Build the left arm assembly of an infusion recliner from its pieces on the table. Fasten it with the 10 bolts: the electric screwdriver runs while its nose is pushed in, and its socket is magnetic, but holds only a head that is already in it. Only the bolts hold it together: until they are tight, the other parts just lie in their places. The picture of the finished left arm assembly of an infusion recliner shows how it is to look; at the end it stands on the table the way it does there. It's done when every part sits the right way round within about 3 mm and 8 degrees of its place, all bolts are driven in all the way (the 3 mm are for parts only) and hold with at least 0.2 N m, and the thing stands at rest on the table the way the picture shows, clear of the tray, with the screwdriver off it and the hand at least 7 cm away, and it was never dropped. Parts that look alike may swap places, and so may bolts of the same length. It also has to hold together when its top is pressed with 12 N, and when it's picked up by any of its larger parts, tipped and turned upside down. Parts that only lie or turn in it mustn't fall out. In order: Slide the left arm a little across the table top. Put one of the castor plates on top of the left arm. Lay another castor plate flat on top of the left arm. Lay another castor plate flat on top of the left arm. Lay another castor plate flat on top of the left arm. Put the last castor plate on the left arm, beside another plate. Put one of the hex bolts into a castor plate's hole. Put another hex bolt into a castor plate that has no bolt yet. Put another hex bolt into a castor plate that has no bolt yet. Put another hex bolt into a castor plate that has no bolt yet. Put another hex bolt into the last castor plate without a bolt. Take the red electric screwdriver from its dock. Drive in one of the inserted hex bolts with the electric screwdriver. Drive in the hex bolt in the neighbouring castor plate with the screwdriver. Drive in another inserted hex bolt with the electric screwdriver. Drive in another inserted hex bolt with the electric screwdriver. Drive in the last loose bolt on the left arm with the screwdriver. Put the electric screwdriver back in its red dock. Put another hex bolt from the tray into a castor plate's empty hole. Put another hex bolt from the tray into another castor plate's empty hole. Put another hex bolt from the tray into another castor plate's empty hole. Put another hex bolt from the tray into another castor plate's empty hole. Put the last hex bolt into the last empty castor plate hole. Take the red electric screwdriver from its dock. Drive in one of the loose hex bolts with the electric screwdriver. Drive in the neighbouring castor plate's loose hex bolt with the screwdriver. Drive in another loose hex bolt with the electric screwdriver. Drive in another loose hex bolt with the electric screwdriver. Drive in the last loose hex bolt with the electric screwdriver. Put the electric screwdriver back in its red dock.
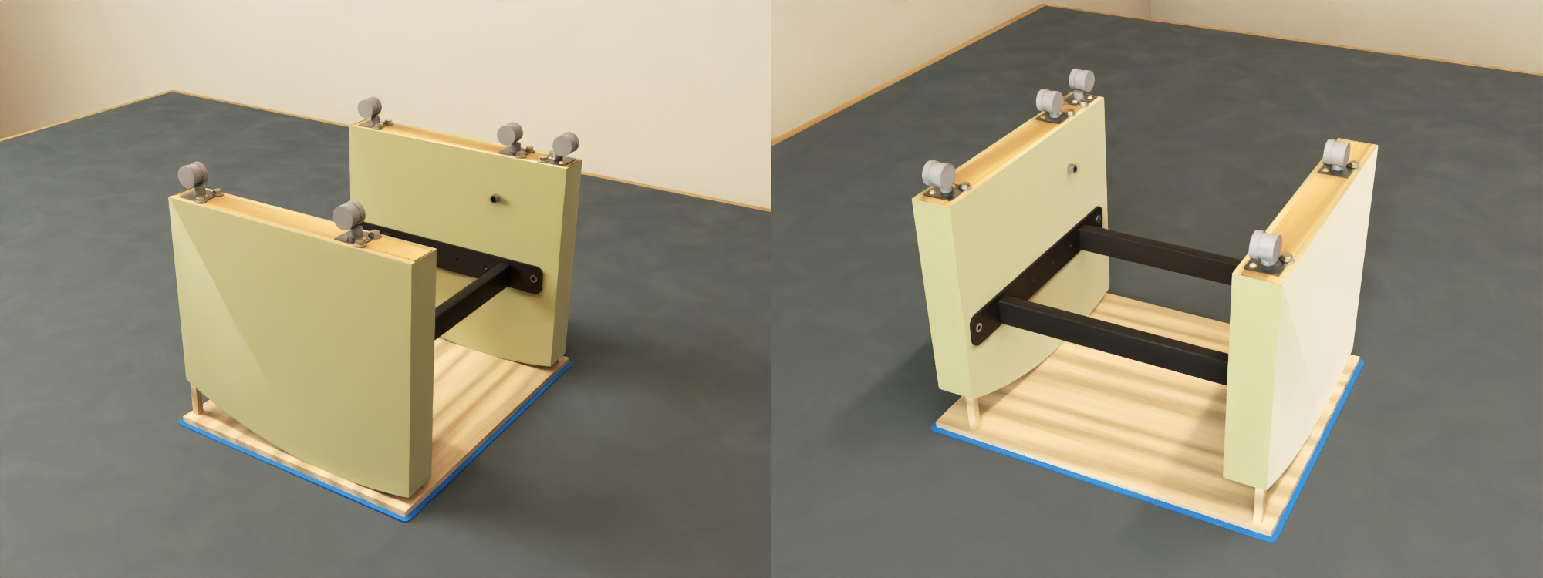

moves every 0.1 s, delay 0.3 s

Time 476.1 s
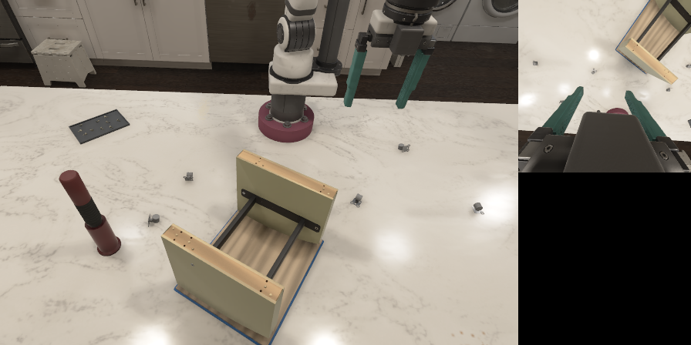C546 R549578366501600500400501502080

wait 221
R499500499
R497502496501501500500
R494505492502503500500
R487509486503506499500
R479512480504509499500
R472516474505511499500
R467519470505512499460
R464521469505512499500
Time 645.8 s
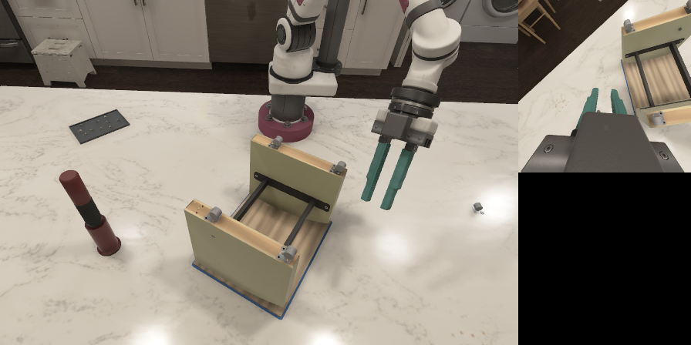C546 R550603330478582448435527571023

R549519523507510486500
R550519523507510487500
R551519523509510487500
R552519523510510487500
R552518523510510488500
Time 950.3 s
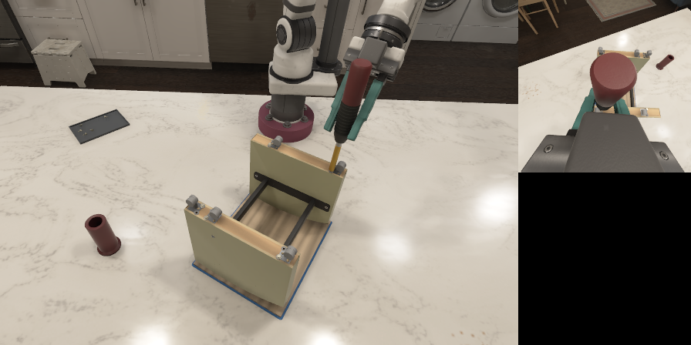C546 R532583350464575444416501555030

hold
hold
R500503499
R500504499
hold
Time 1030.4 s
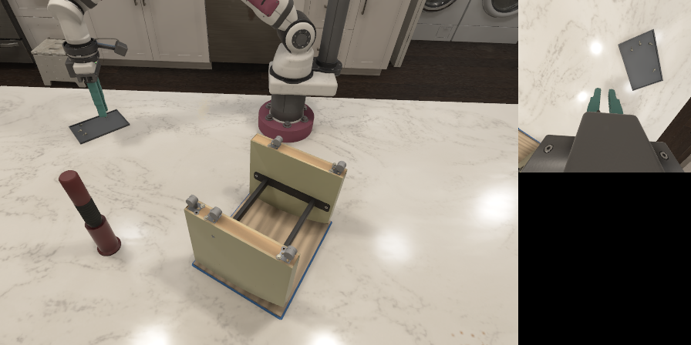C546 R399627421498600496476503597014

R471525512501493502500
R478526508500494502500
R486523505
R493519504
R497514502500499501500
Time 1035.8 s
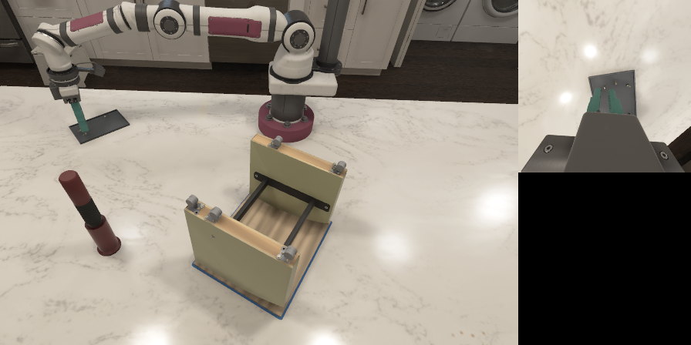C546 R377648431496600497457501590014

R500504501
R501502500
R500501500
R500501500
R500502501
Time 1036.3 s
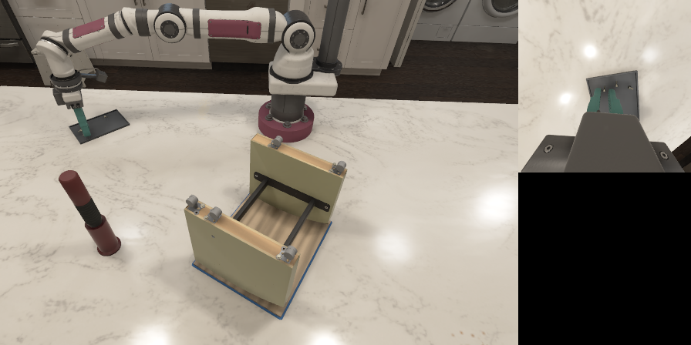C546 R377652431496600497458501591014

R500502500
hold
hold
R500500500500500500486
hold
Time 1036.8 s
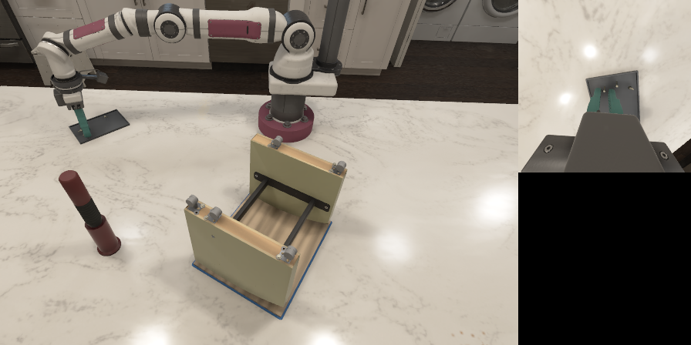C546 R377653431496600497458501591014

hold
hold
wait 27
R500497500
R501491499
R508485494499501498500
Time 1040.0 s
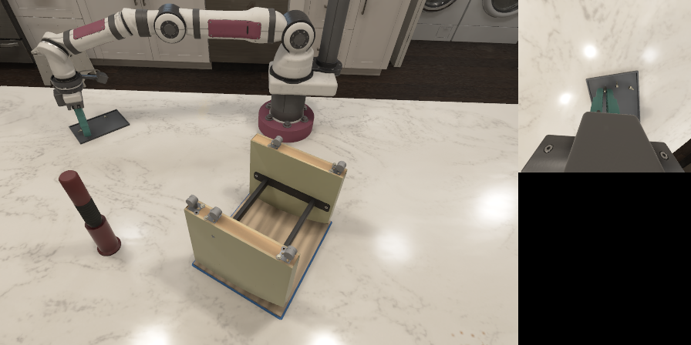C546 R377653431496600497458501591006

R516479487498501496500
R526476481497501493500
R534475476497501490500
R541477472497501488500
R544480471496501487500
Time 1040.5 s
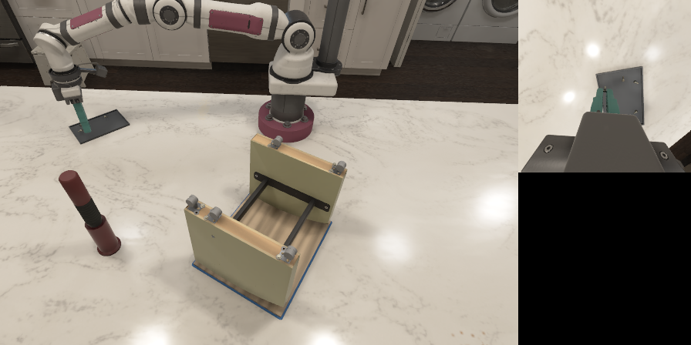C546 R381646427499600495459504591006

R545482471496501487500
R545482471497501487500
R545481472498501487500
R546481475499501486500
R547481477499501486500
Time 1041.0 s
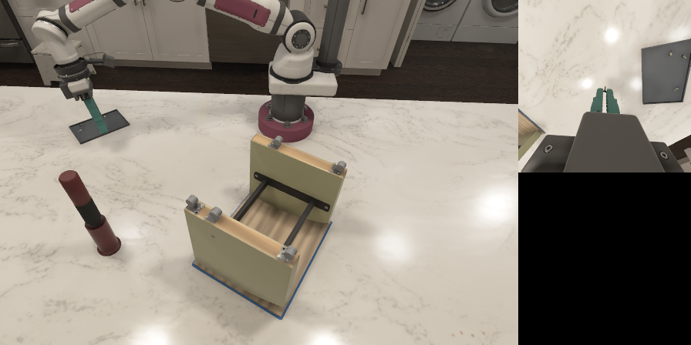C546 R403635412517598489463517591006

R548480477500501486500
R548479477500501486500
R549478477501501486500
R549477476501501486500
R549477475502501486500
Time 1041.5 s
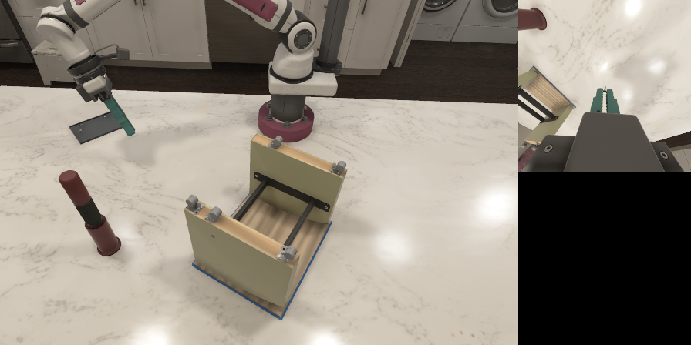C546 R427624399538591487469526592006

R549478477503501486500
R550480480503501486500
R550481480504501486500
R550480478505500486500
R550480480505500486500
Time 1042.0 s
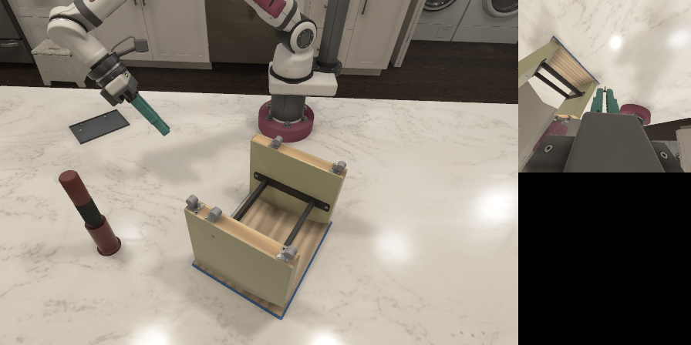C546 R453613386558581489478529593006

R550480483505501486500
R550481485506501486500
R550481486507500486500
R550482487508500486500
R550483487509500487500
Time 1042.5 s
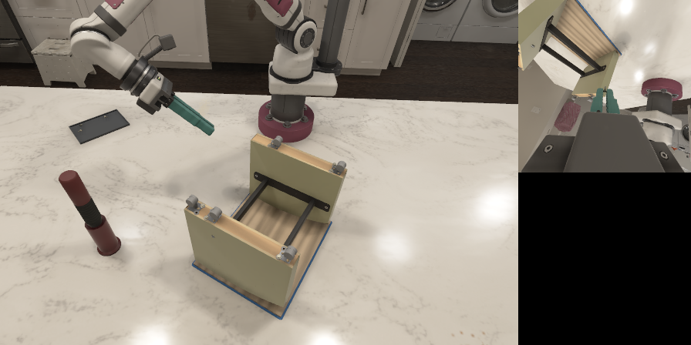C546 R479603376575566495485524596006

R550486486509500487500
R550490485510500487500
R548498486510500487500
R546507488510500489500
R535515491508501492500
